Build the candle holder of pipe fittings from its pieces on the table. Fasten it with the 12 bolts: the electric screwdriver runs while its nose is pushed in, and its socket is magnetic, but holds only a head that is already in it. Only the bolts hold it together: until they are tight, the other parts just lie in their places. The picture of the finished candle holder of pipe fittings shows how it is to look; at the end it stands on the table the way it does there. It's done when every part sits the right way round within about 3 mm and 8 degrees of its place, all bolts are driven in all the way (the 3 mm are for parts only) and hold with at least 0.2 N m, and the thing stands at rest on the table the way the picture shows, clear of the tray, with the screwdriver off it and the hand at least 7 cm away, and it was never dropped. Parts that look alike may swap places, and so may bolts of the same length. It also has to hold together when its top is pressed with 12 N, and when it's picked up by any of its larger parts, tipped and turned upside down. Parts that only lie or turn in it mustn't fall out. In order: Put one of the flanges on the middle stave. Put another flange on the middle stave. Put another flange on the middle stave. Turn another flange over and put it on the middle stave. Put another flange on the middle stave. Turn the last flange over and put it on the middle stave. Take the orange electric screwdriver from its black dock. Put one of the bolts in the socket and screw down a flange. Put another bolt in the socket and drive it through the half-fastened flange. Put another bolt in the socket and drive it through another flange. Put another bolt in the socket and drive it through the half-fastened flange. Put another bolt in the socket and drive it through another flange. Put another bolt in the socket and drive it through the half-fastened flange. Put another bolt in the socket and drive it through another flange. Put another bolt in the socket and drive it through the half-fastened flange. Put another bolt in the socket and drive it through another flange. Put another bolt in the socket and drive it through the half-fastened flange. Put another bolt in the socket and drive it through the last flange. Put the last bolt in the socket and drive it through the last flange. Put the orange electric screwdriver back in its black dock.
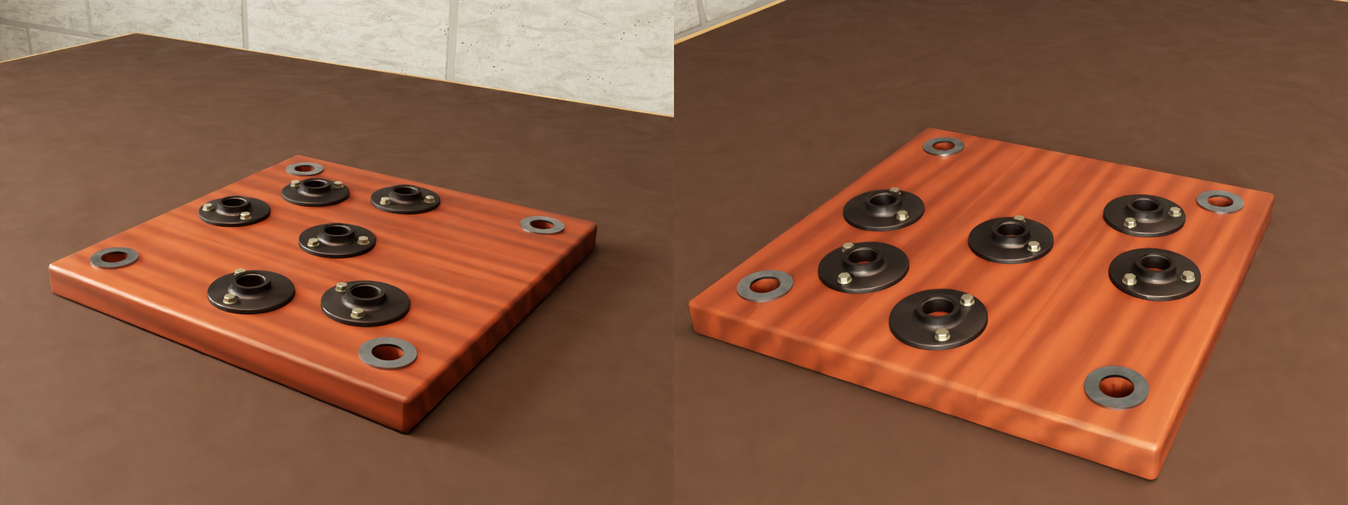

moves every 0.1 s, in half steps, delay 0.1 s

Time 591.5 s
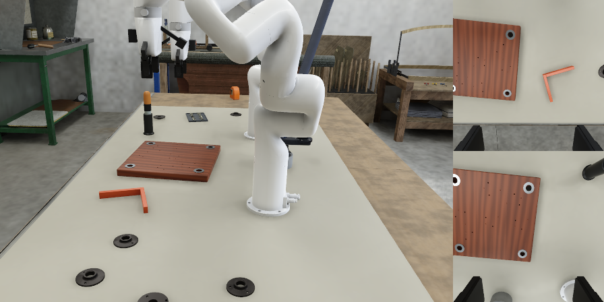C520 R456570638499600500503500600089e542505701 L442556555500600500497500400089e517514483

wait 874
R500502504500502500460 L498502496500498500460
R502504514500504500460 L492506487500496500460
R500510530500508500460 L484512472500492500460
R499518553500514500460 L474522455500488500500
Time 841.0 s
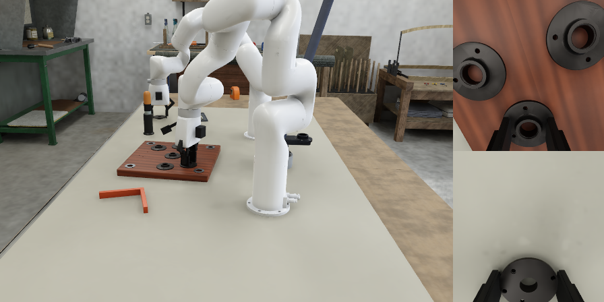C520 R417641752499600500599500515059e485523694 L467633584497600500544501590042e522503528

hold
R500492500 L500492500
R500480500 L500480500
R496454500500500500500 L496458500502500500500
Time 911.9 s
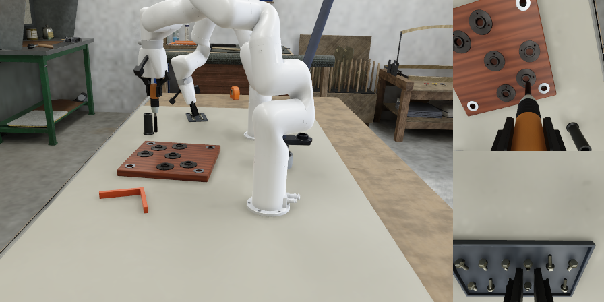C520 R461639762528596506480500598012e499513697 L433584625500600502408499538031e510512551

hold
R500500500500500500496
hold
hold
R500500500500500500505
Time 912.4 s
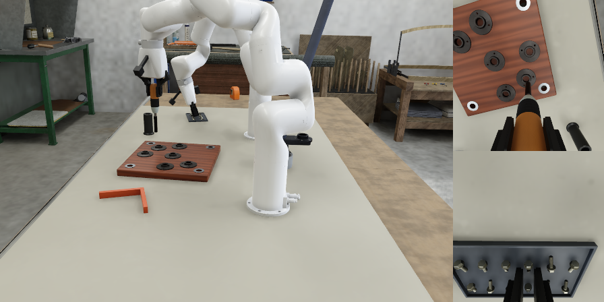C520 R461639762529596506480500598011e499513697 L433584625500600502408499538031e510512551

hold
R500504500
hold
hold
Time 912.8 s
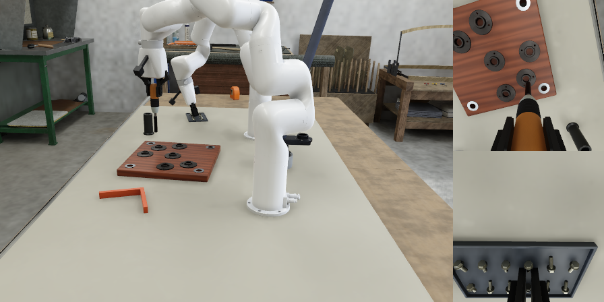C520 R461639762529596506480500598006e498514697 L433584625500600502408499538031e510512551

R500502500500500500495
hold
R500498500
R500502500
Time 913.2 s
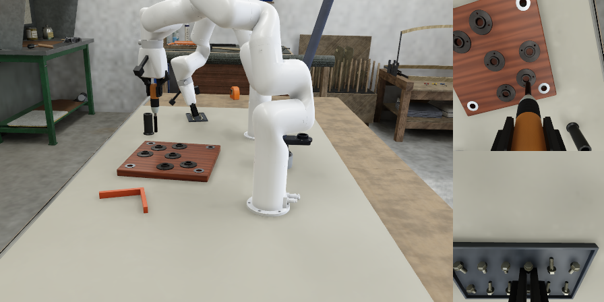C520 R461639762529596506480500598004e498514697 L433584625500600502408499538031e510512551

hold
hold
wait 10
R500494500
R500482500
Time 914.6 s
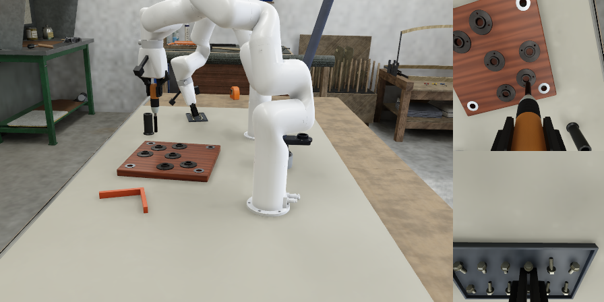C520 R461639762529596506480500598003e498514697 L433584625500600502408499538031e510512551

R499460492498498502500
R500442480495496505500
R497442458489490511500 L502496500500502502500
R493454430482484518500 L504492501500508502500
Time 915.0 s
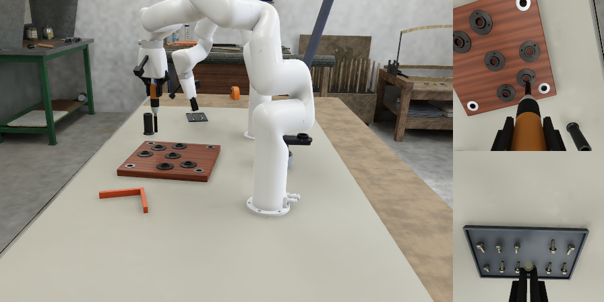C520 R461630759525597505477501597003e505510696 L433584625500600502408499538031e510512551

R493472414478480521500 L509486505500516500500
R491482408477480523500 L513480506500526500500
R491488408477480523500 L517474504500532500500
R489486409479480523500 L519472506500534500500
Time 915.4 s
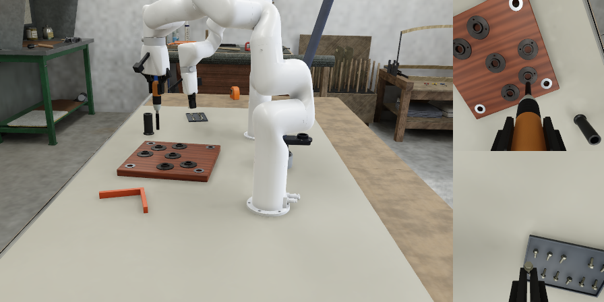C520 R459624740509599492462511592003e523504694 L436581626500600502415499552031e511511550

R489486409479480523500 L521476505500536500500
R491486408477480523500 L521476505500536500500
R491486408477480525500 L521472505500536500500
R491488410477480525500e554504511 L521474507500536500500
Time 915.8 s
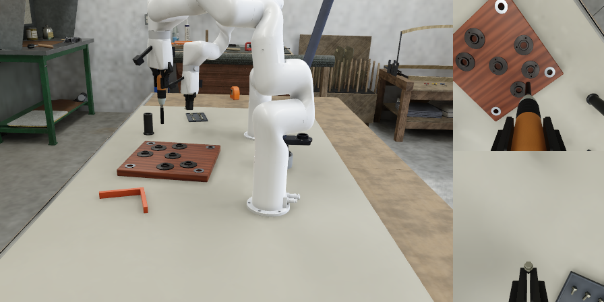C520 R456621720495597476446517582003e537503693 L440575627500600502432499573031e512510548

R493488408477480523500 L521476505500536500500
R493488408477480523500 L521474505500536500500
R491486408477480525500 L519472506500536500500
R491486408477480525500 L519476506500536498500
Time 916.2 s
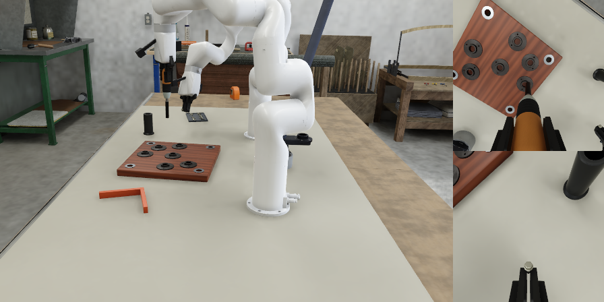C520 R454618699483590459431519570003e547504695 L445570628500600502455498589031e514509546

R491486410477480523500 L521476505500534498500
R492486406477480523500e510508533 L521474507500536500500
R491484408477480525500 L521474505500536502500
R491484408477480525500 L521476505500536500500
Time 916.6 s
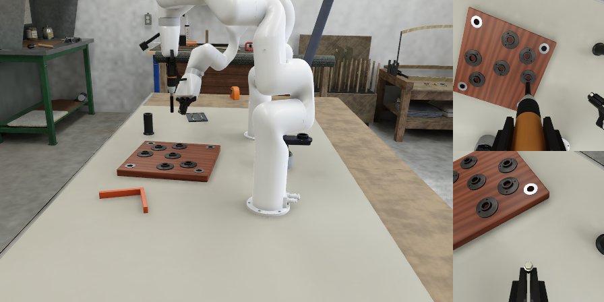C520 R452615679476577442418515555003e551506700 L449564629501600501481499598031e514509545

R491484410477482523500 L523478505498536500500
R493486410477482523500 L525478505498536500500
R493486414479482523500 L532476510500536500500
R494486418479482523500 L538480511500534500500
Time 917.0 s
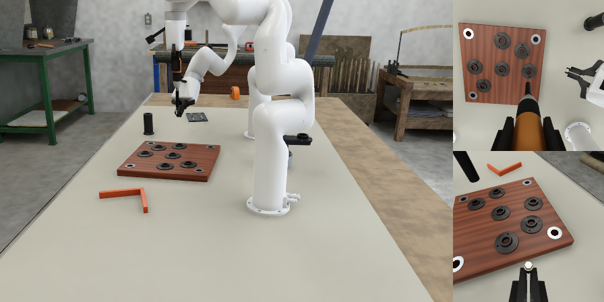C520 R451612659474562426409508540003e547506706 L454560630501600501509499600031e516508545

R496486432482484520500e462496503 L548488514500530500500
R497488456490490513500 L557498517500522500500
R497486472493494507500 L552504516500512500500
R499486488 L538506511
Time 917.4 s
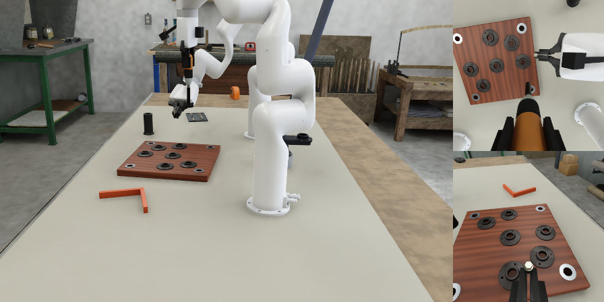C520 R450609646475550417404500529003e540506707 L465558633501600500529499596031e518507543

R500490498 L519502506500500500500
hold
hold
R500500500
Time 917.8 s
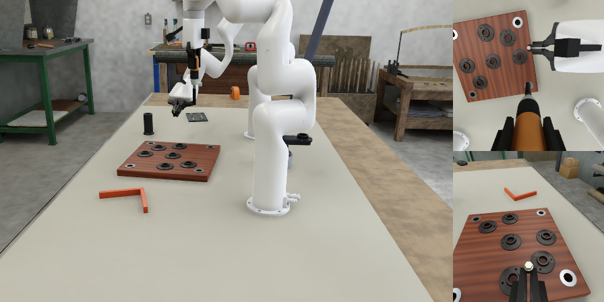C520 R450607645475549417404500529003e541506708 L469559634501600500529500596031e520506542

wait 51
L498498502
L490498503500496500500
L481496506500492500500
L467494510500486500500
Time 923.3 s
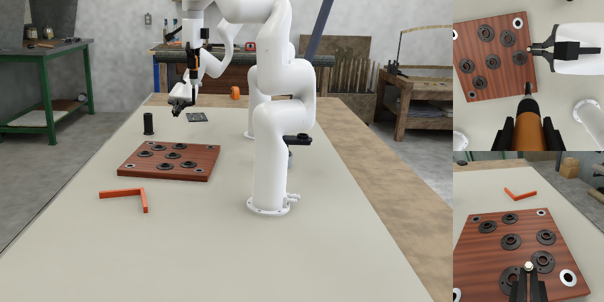C520 R450607645475549417404500529003e541506708 L468559635501600500527500596031e519507543

L458492515500480498500
L446494517500474498500
L444500519500476500500
L450508518500482500500
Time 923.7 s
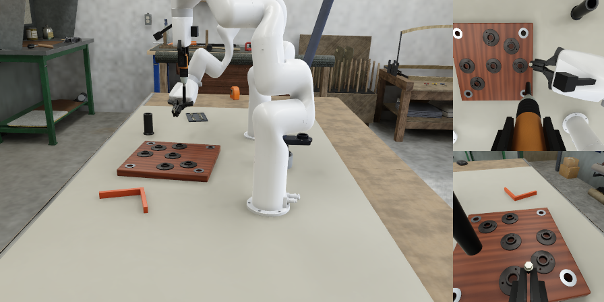C520 R450607645475549417404500529003e541506708 L458558639502600500511499599031e514510550

L459518513500488500500
L475518507
L489512505
hold
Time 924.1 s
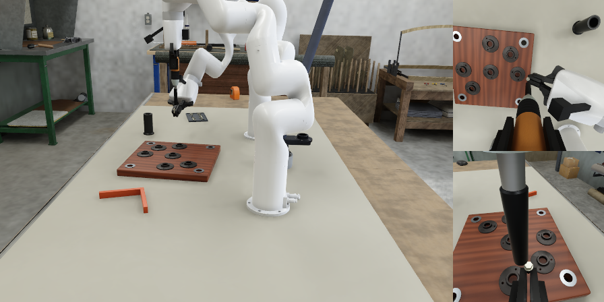C520 R450607645475549417404500529003e541506708 L450561641501600501504499600031e509514555

hold
hold
hold
hold
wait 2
